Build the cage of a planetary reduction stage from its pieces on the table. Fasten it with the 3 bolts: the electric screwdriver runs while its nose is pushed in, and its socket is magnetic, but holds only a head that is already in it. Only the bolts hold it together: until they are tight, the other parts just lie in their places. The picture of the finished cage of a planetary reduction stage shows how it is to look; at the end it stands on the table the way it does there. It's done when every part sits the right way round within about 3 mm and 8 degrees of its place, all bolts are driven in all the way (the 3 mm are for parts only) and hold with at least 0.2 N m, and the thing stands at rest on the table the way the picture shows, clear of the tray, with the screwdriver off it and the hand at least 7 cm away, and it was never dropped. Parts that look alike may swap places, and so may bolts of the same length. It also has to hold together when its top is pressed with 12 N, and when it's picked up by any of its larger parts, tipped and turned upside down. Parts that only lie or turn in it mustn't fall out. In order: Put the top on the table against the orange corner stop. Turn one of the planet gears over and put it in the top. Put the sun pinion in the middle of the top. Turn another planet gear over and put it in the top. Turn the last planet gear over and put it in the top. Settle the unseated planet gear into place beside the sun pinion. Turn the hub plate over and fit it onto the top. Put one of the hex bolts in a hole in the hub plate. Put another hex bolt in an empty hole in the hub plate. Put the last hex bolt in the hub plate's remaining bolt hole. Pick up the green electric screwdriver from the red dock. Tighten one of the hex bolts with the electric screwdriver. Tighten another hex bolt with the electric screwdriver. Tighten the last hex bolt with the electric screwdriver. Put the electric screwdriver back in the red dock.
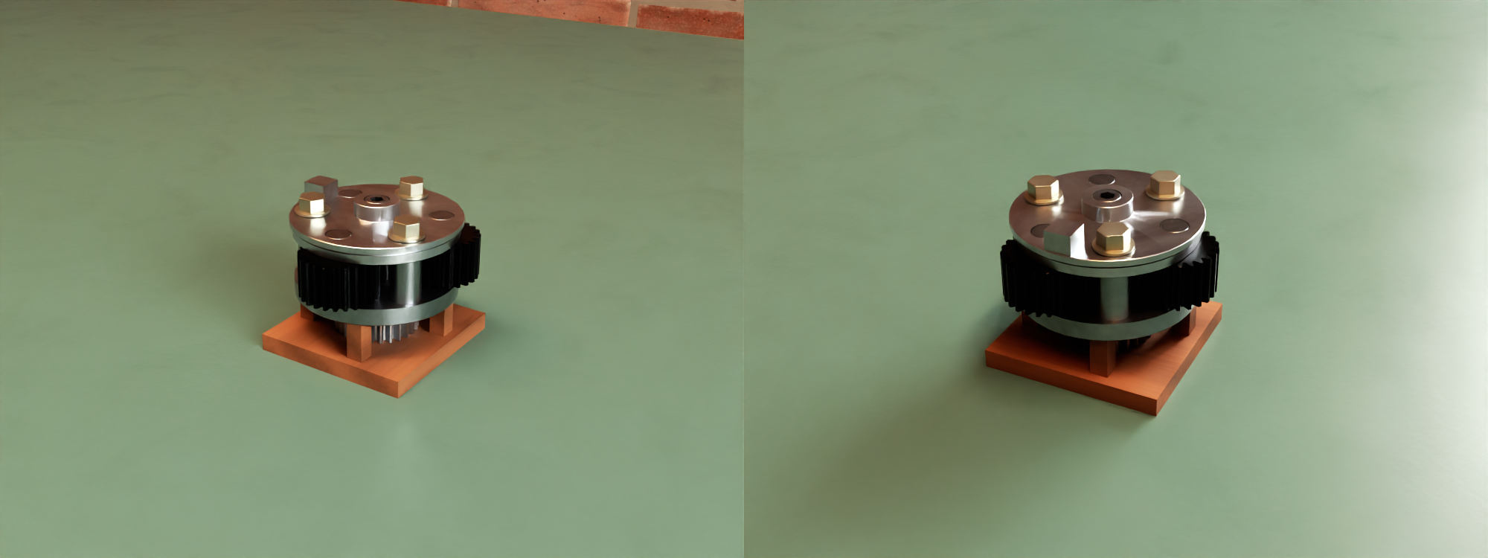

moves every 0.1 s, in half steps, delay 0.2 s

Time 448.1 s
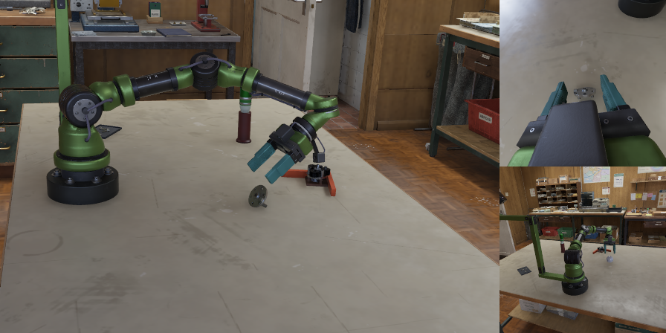C520 R510641617434563460443492582066e474591656

R490500498537474490500e471446515
R490504496535476484492
R492506496533478479500
R494506496531480475500
R496506496529480471500
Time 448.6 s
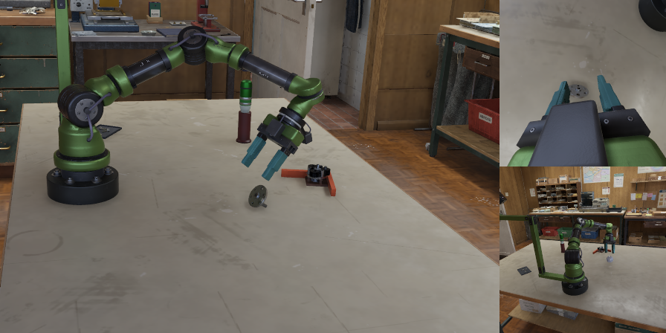C520 R508641616449581470425475561055e467576659

R496504498527480469496
R496502498527480469500
R498502496528482467500
R500500498526480465500
R500500500524478465496
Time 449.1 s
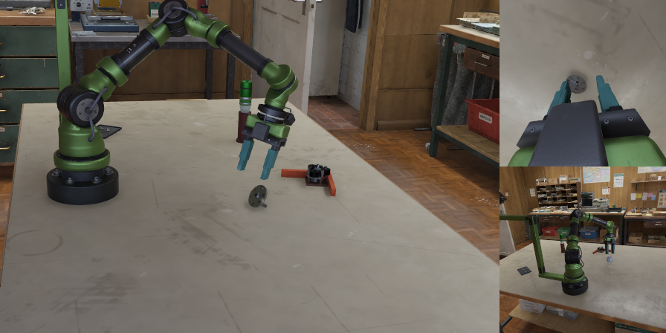C520 R507642616478597487410485540051e456559657

R500500500524476463500
R498500500522476461500
R498498500520474461500
R498498498518472461496
R498496498514470461500
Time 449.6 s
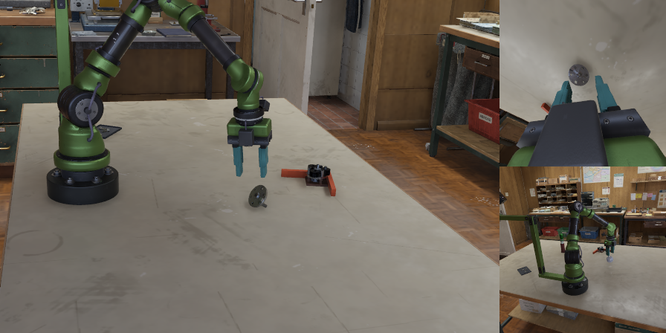C520 R506642616513599508402511519047e444544646

R498496498512470459500
R496494498508470458500
R494494498506470458495
R494494498504470458500
R494494496502472458497
